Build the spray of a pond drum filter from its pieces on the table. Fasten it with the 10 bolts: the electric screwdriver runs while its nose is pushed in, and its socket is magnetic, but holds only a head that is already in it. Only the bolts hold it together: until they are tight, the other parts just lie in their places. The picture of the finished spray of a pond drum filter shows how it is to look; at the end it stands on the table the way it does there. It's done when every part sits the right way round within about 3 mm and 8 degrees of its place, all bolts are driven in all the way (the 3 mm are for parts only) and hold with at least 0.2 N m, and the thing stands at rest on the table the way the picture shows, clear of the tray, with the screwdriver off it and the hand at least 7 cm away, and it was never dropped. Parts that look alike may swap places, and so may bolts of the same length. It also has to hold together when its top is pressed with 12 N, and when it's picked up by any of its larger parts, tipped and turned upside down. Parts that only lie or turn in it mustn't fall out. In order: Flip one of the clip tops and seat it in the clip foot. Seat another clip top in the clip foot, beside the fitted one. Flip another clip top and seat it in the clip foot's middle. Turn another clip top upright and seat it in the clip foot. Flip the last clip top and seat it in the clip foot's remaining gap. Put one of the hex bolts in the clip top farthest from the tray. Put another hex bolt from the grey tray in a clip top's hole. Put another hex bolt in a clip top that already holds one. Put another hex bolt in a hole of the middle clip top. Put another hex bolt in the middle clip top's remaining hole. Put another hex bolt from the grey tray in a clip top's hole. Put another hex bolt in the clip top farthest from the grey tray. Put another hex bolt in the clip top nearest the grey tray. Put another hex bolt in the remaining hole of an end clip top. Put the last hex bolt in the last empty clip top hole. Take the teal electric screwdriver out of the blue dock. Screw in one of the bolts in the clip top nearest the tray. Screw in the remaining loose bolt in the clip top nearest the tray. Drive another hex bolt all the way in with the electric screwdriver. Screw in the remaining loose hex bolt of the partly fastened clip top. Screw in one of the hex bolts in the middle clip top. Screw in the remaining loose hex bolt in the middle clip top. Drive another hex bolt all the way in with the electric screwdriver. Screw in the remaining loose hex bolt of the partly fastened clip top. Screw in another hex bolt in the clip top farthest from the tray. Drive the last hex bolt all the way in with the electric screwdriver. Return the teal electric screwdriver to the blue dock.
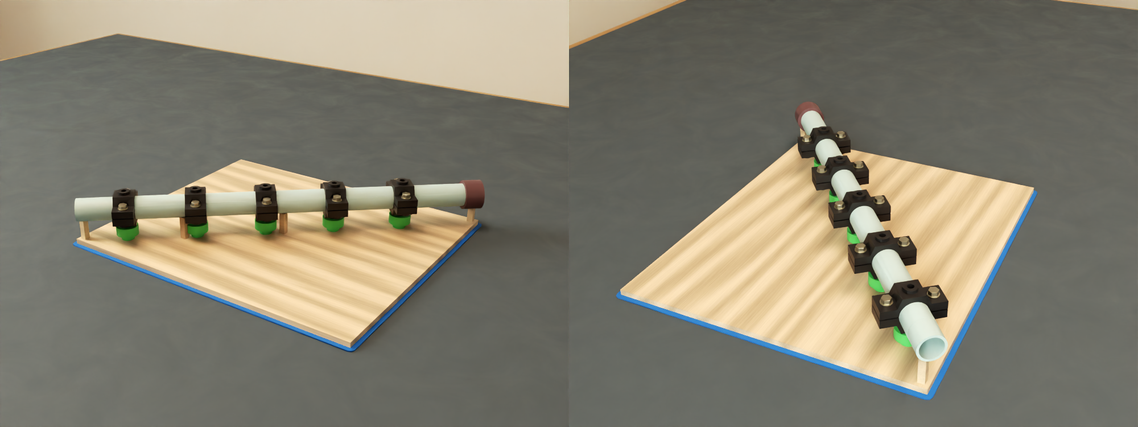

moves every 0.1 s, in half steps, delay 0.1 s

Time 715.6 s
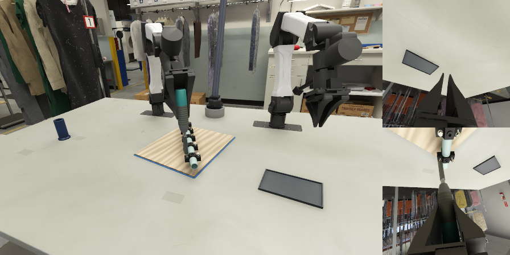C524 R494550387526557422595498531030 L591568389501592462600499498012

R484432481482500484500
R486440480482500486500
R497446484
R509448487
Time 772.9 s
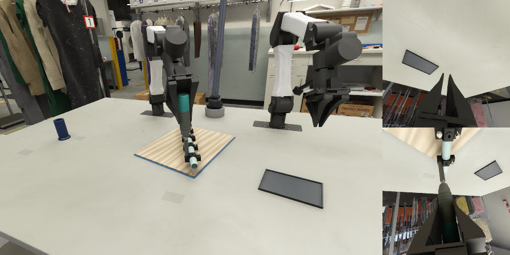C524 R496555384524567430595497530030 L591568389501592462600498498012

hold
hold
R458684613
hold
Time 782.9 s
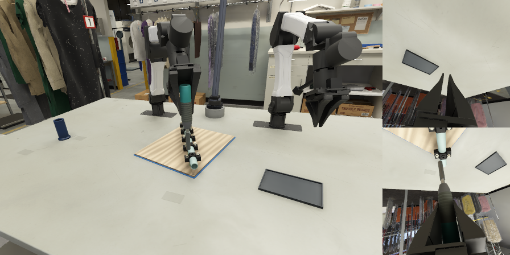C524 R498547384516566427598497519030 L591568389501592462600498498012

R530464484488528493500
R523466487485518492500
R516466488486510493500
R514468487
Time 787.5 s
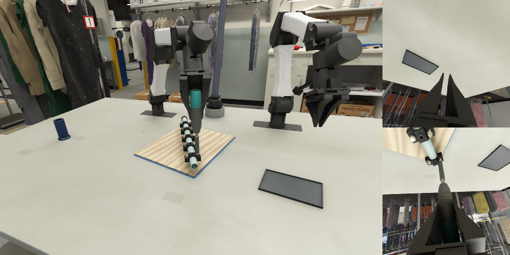C524 R504551384505567426600496502030 L591568389501592462600498498012

R506462489
R503464488
hold
hold
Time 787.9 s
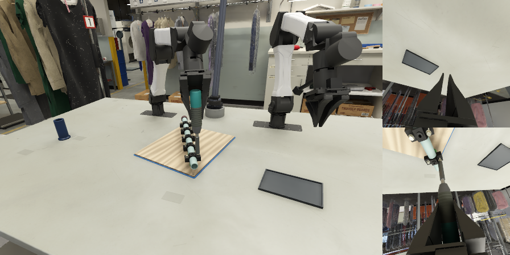C524 R504551384505566425600495502030 L591568389501592462600498498012

hold
R504464489
hold
hold
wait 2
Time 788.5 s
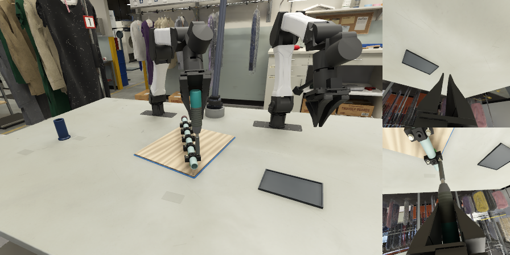C524 R504551384505566425600495502030 L591568389501592462600498498012

hold
hold
hold
hold
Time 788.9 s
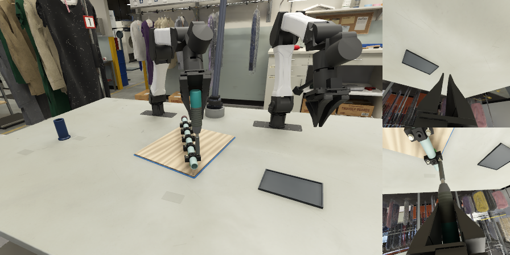C524 R504551384505566425600495502030 L591568389501592462600498498012

hold
hold
hold
hold
hold
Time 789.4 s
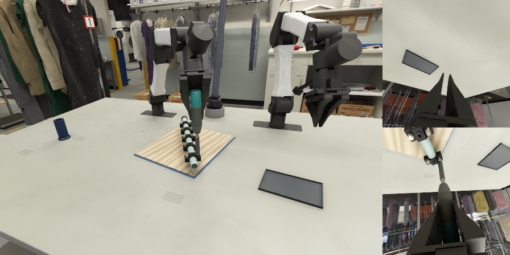C524 R504551384505566425600495502030 L591568389501592462600498498012

hold
hold
hold
hold
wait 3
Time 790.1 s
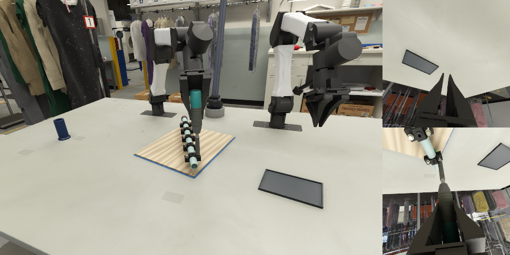C524 R504551384505566425600495502030 L591568389501592462600498498012

hold
hold
hold
hold
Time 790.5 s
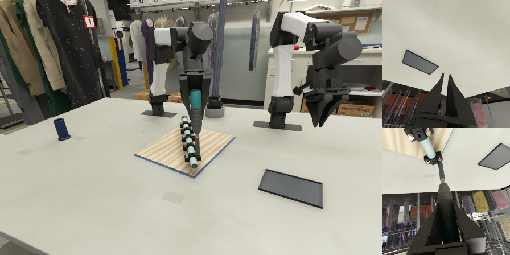C524 R504551384505566425600495502030 L591568389501592462600498498012

hold
hold
R504460489
R505454487
R499448485
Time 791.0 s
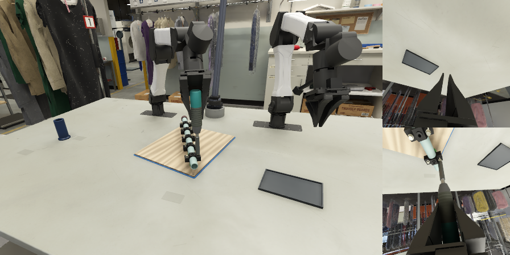C524 R504551384505566425600495502030 L591568389501592462600498498012

R493444481
R497448484487500495500
R504458485
R509462487487502495500
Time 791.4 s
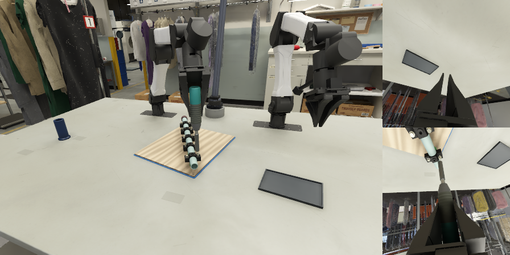C524 R503549384505566425600495502030 L591568389501592462600498498012

R507464486
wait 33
R507466488
hold
R508468489
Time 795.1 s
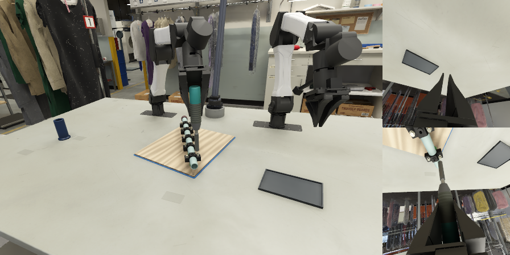C524 R504549384505566425600495502030 L591568389501592462600498498012

R509470491
R509472491
R507468490
R505460487
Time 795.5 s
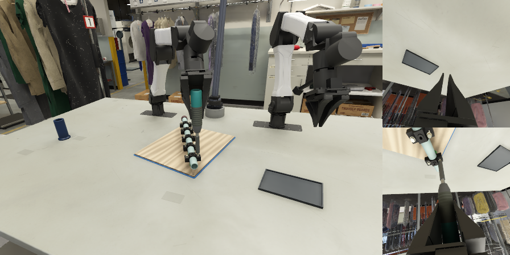C524 R505551384504567426600496502030 L591568389501592462600498498012

R503458488
R504456489
R507460490
hold
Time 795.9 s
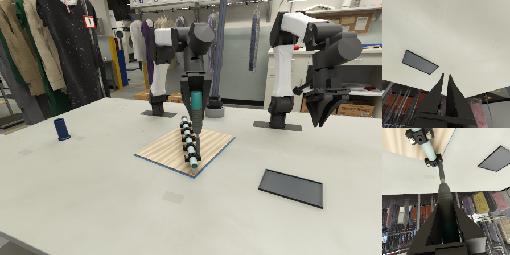C524 R504552384505566425600496502030 L591568389501592462600498498012

hold
R505462487
R505460487486502493500
hold
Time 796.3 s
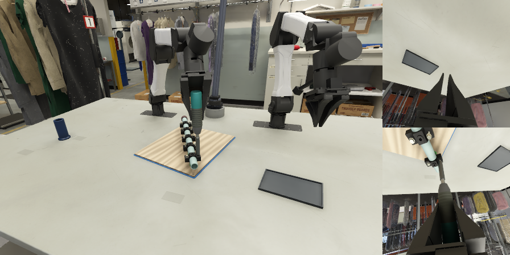C524 R504552384505566425600496502030 L591568389501592462600498498012

hold
hold
hold
hold
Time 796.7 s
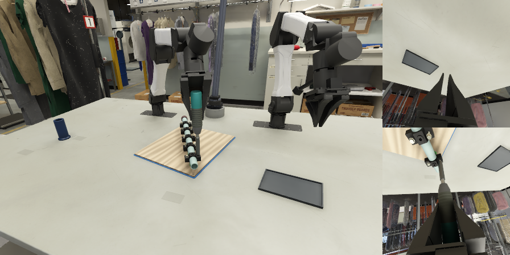C524 R504552385505566425600496502030 L591568389501592462600498498012

hold
hold
hold
hold
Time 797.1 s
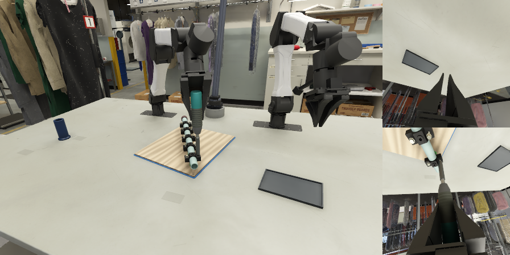C524 R504552385505566425600496502030 L591568389501592462600498498012

hold
hold
hold
hold
hold
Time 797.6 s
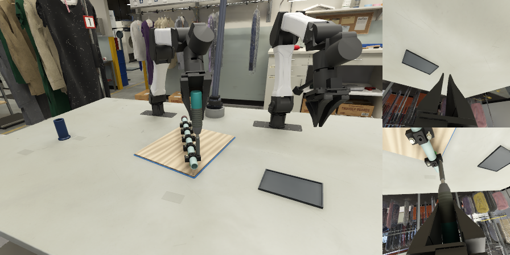C524 R504552385505566425600496502030 L591568389501592462600498498012

hold
hold
hold
hold
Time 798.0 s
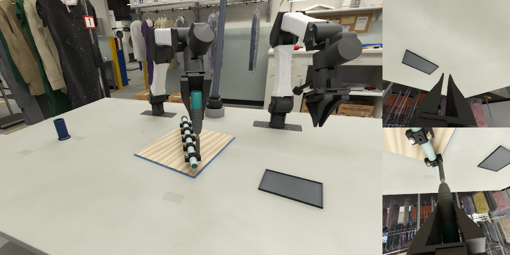C524 R504552385505566425600496502030 L591568389501592462600498498012

hold
hold
hold
hold
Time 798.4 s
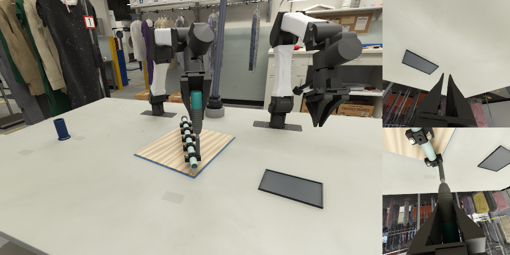C524 R504552385505566425600496502030 L591568389501592462600498498012

hold
hold
hold
R503460488
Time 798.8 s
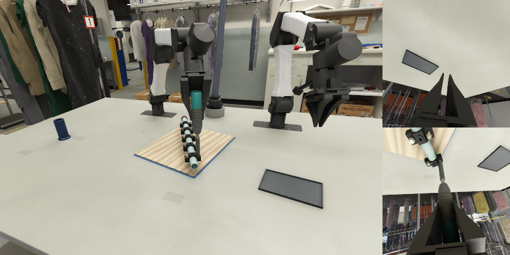C524 R504552385505566425600496502030 L591568389501592462600498498012

R499470489491502495500
R499484494496500497500
R498502501502500499500
R494524511508500503500
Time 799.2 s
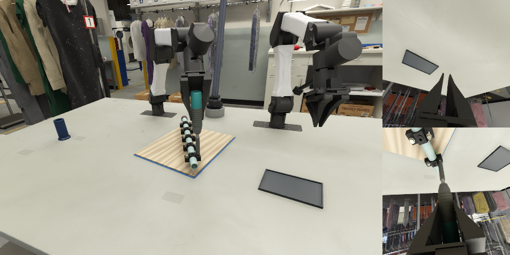C524 R504552384505567426600496502030 L591568389501592462600498498012

R491550522519500507500
R480578534527500511500
R481602549536498516500
R475620560544498519500
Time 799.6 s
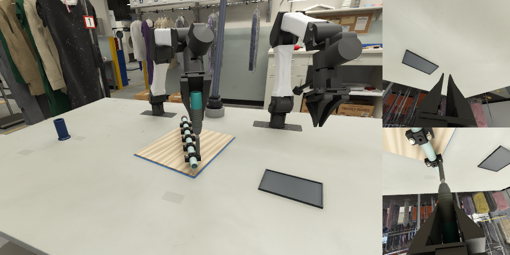C524 R504554385505567426600496503030 L591568389501592462600498498012

R466628564550498521500
R469636570552498522500
R469642574555498523500
R467648580558496524500
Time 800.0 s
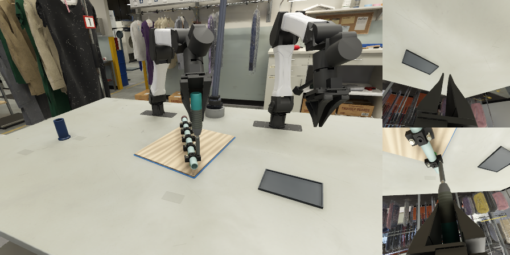C524 R504555385505568427600496503030 L591568389501592462600498498012

R465654585560496525500
R464660588563496526500
R462666593566496527500
R460672598569496529500
